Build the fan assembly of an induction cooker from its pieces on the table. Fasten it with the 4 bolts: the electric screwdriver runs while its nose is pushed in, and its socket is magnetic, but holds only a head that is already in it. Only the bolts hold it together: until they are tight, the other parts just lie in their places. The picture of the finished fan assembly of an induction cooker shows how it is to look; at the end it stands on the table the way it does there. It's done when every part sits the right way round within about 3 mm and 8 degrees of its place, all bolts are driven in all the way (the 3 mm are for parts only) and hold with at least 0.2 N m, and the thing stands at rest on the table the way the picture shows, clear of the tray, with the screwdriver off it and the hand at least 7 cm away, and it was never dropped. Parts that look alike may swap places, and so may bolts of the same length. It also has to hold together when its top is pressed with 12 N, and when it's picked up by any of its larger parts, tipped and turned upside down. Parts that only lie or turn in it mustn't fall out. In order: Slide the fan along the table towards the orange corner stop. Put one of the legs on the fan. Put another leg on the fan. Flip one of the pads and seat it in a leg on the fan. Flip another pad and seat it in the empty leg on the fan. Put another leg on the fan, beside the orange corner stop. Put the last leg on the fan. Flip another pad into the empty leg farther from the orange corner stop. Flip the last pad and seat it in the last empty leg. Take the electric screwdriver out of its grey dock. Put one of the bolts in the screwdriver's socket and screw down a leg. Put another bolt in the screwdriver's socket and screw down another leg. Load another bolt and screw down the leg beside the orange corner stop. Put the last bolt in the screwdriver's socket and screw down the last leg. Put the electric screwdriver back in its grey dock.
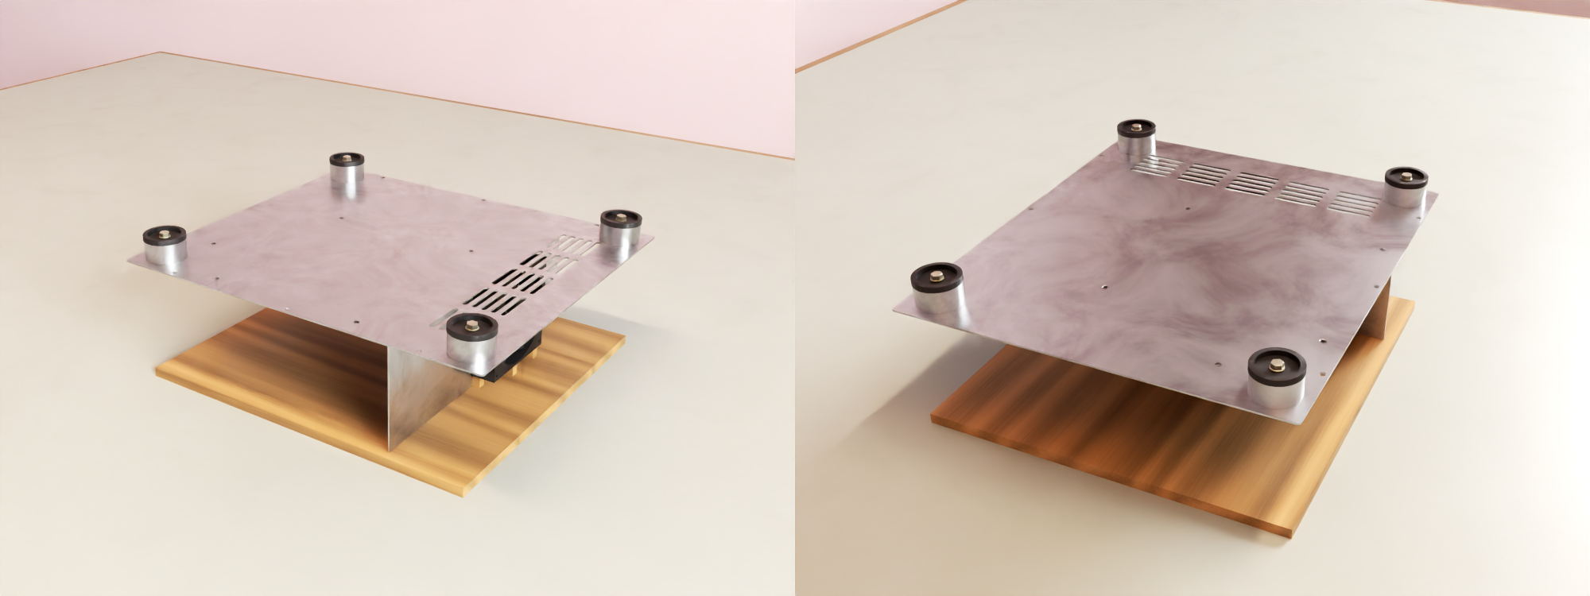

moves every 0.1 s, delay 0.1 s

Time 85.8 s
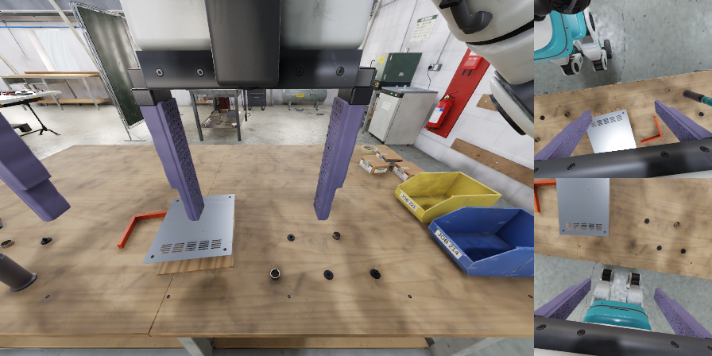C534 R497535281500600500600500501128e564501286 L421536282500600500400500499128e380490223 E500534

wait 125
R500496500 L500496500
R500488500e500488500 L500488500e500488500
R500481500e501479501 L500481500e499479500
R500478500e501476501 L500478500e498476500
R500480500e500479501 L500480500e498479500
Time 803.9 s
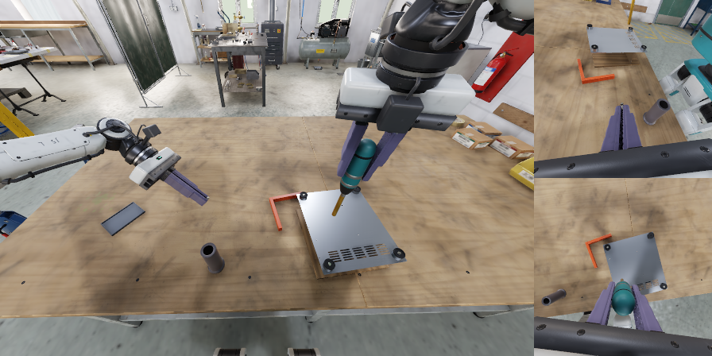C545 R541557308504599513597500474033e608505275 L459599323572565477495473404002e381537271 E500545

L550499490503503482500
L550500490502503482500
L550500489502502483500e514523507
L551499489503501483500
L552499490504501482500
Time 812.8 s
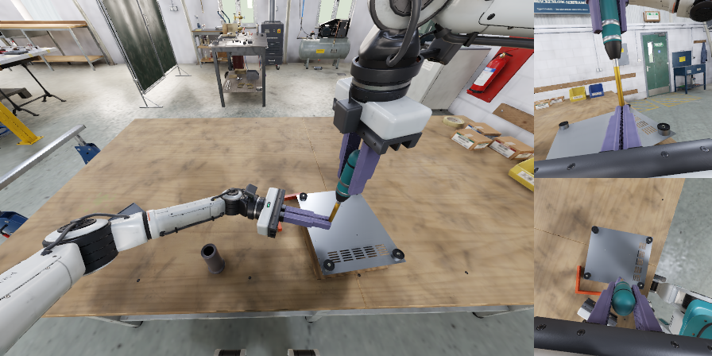C545 R540562306513599503521500402033e601501277 L540598306597500475475500403002e416577280 E500545

R500499500500496500500
R500499500
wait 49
L500500500500500500523
hold
hold
hold
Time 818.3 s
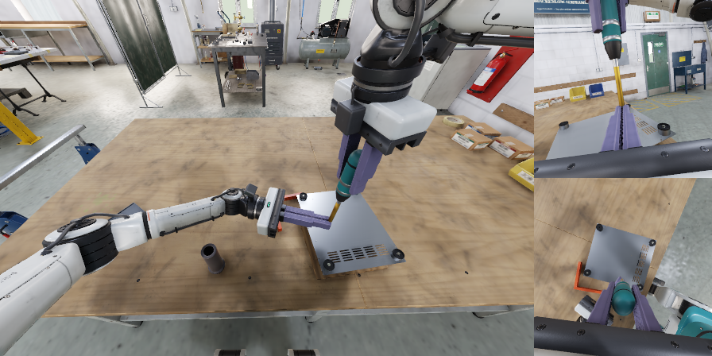C545 R540562306513599504527500404033e601501277 L540598306597500475475500403002e416577280 E500545

hold
hold
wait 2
R500498500 L499500500
R500496500 L497501500
R500491500 L493501501
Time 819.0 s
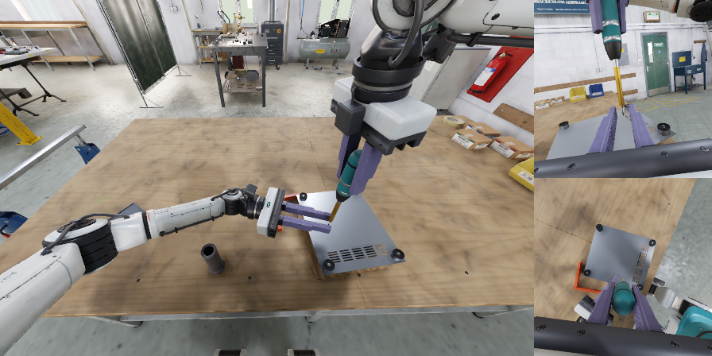C545 R540562306513599504527500404033e601501277 L540598306597500475475500403025e416577280 E500545

R499485500 L488500503
R503480504 L488501505501500502484
R513478512 L495503508502500507500
R522485521 L505506509503500511500
R529499529 L514506507503500513500
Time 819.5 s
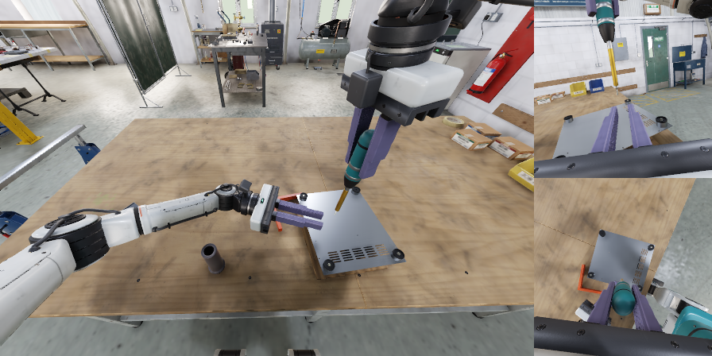C545 R544553310513599504527500404033e602499276 L536600309597507475475500403010e413574281 E500545

R532511533 L518506505504500514500
R532515534 L519506505504500515500
R531515533e507510500 L519506505504500515500
R531516532 L519507506504500515500
R531518532 L518507506504500515500
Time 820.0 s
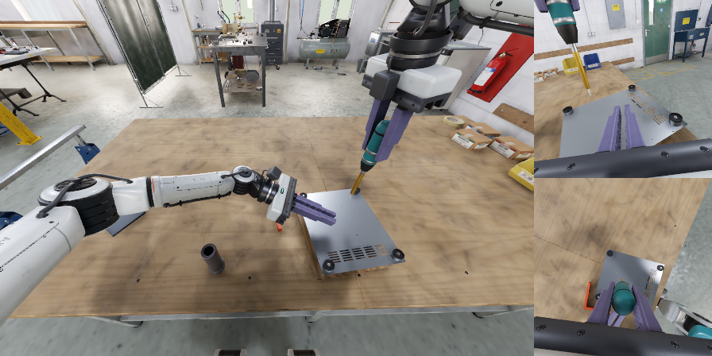C545 R561559328513599503527499404033e607505275 L546603312591535476475500403009e421560291 E500545

R530519532501501500500 L517507506504499515500
R528517531 L516506505504499514500
R525513528 L514505505504500513500
R519509523 L512504505503500510500
R512505515 L511502504502500506500
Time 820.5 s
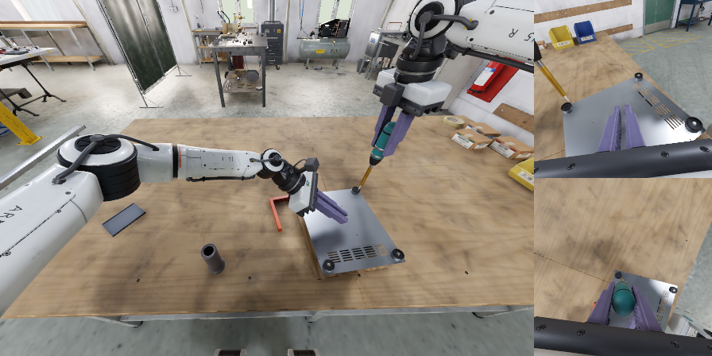C545 R577569344513599503526499403033e607511278 L555606315579558480475500403009e437543297 E500545

R506502508 L508501502501500503500
R502500503
hold
hold
hold
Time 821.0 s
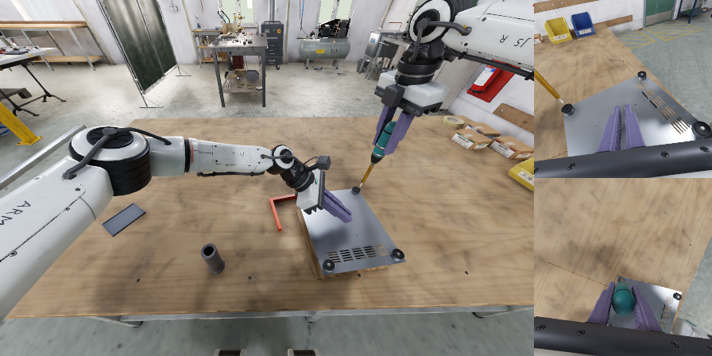C545 R579570347513599503526500403033e606513279 L558607316576562480475500403009e443540297 E500545

hold
hold
hold
hold
hold
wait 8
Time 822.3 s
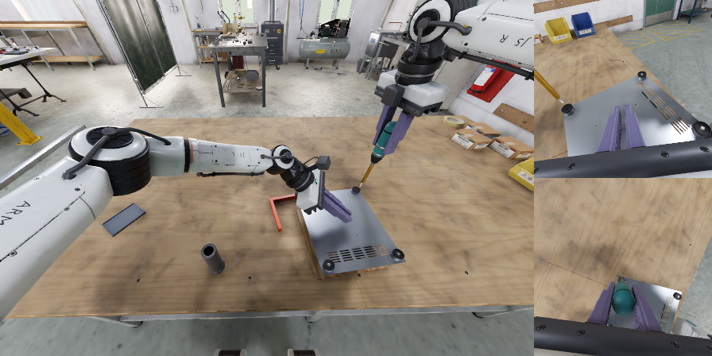C545 R579570347513599504526500403033e606512279 L558607316576562481475500403009e443540297 E500545

hold
hold
hold
hold
hold
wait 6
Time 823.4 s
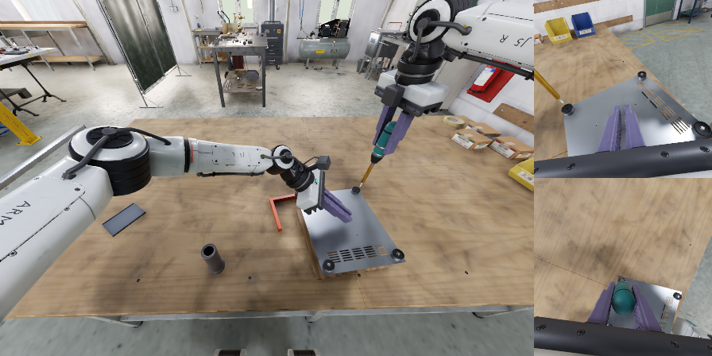C545 R579570347513599503526500403033e606513279 L558607316576562481475500403009e443540297 E500545

hold
hold
hold
hold
hold
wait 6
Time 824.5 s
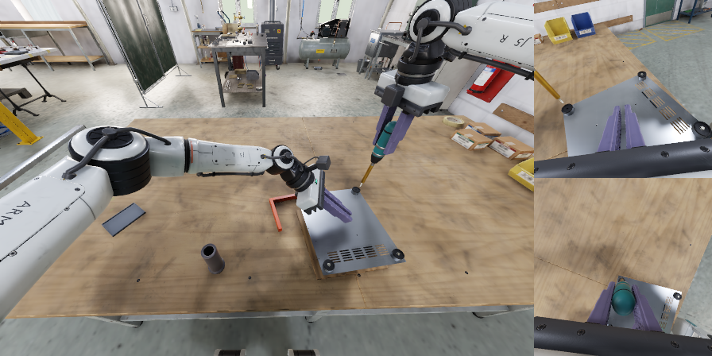C545 R579570347513599503526500403033e606513279 L558607316576562481475500403009e443540297 E500545

hold
hold
hold
hold
hold
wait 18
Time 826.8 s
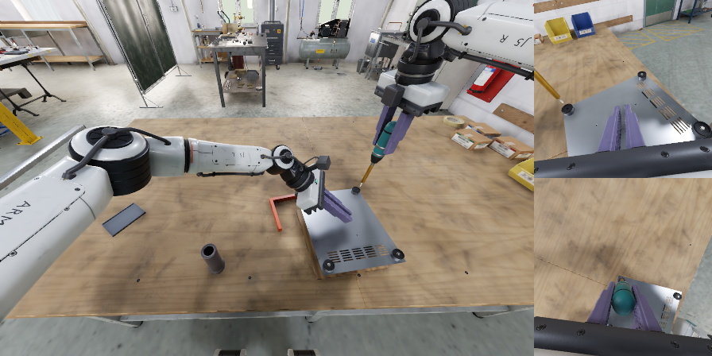C545 R579570347513599503526500403033e606513279 L558607316576562481475500403009e443540297 E500545

hold
L500501500
R499499500 L501503499
R497500499 L501507499
R495500498 L501510500
R495500499 L501509500
R496500499 L501508499
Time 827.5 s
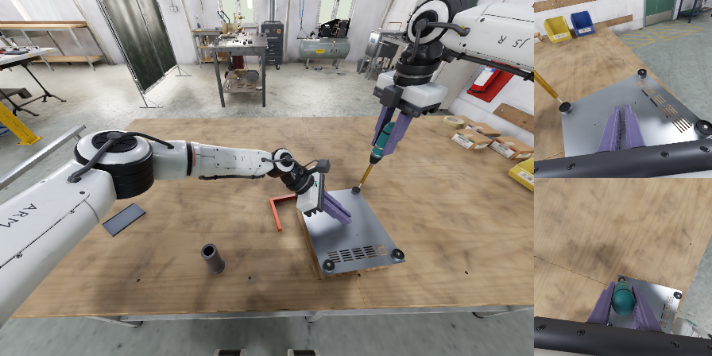C545 R578570347513599504526500403033e606513279 L558610315576562480475500403009e444542297 E500545

R497501499 L501507499
R498502499 L500505500
R499503499 L500503500
L499504499
R500501500 L499505499
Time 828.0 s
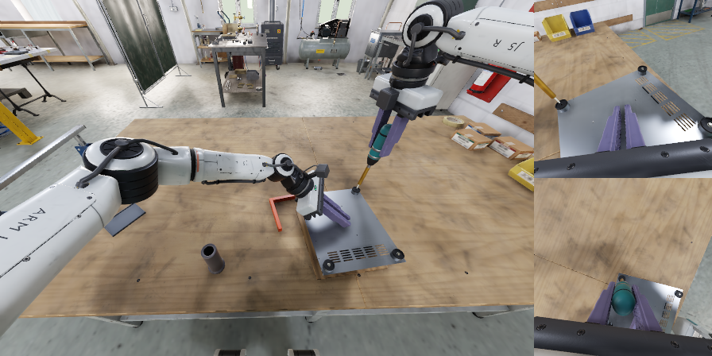C545 R577572347513599504526500403033e606513280 L559613315576562481475500403009e444545297 E500545

hold
L499506500
hold
L499506499
hold
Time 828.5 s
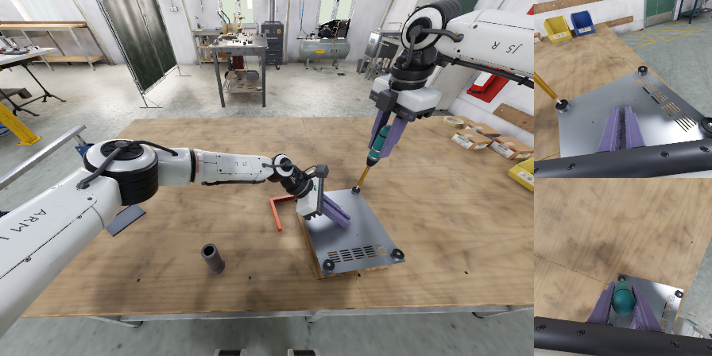C545 R577572347513599504526500403033e606513280 L559613316577561481476500403009e444545297 E500545

hold
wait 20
R500500500
R500501500
R500502501
hold
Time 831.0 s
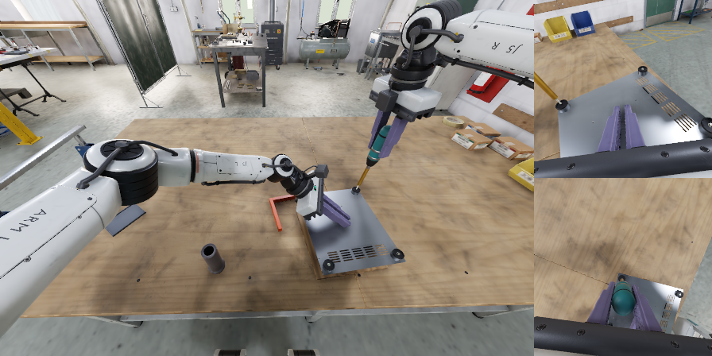C545 R577572347513599504526500403033e606513280 L559613316577561481476500403009e444545297 E500545

R500501500
R501501500
R501501500
R500502500
R500502500
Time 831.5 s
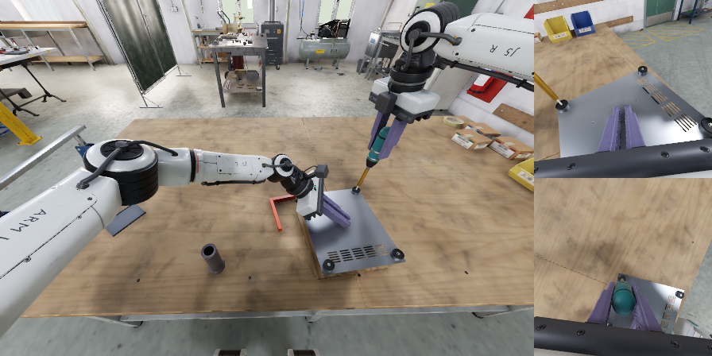C545 R577573347513599504526500403033e606514280 L559613316577561481476500403009e444545297 E500545

hold
hold
hold
hold
hold
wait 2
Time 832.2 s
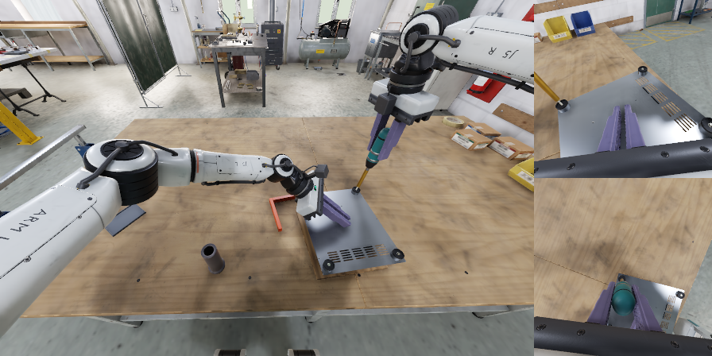C545 R577574347513599504526500403033e606514280 L559613316577561481476500403009e444545297 E500545

hold
hold
hold
hold
hold
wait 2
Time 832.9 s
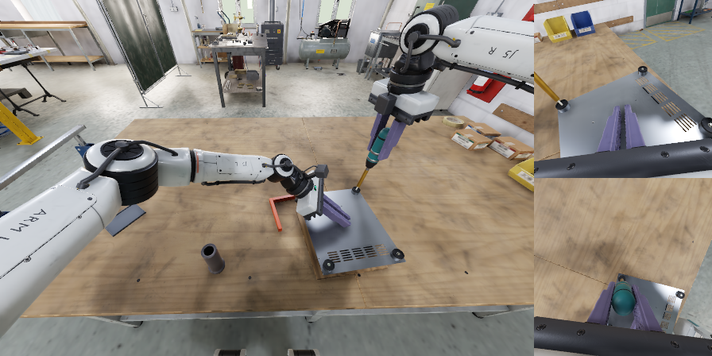C545 R577574347513599504526500403033e606514280 L559613316577561481476500403009e444545297 E500545

R500500500
R500501500
R501502500
R501502500
R500502500
R499503500
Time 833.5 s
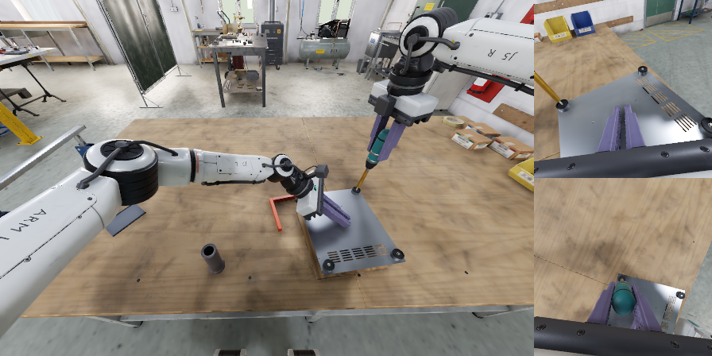C545 R577575346513599504526500403033e607514280 L559613316577561481476500403009e444545297 E500545

hold
R499501501
R499501501
R500501501
R501502501
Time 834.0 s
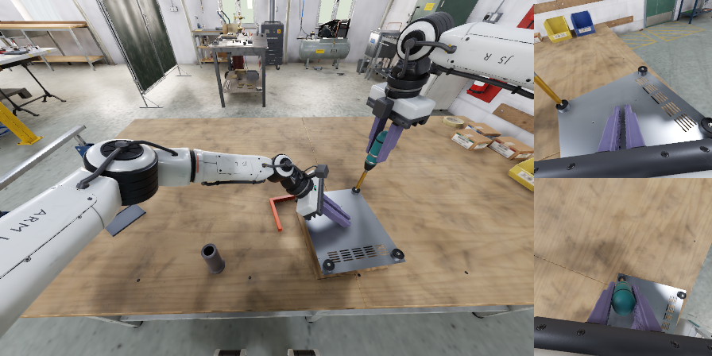C545 R576576346513599504526500403033e607515280 L559613316577561481476500403009e444545297 E500545

R501502500
hold
hold
hold
hold
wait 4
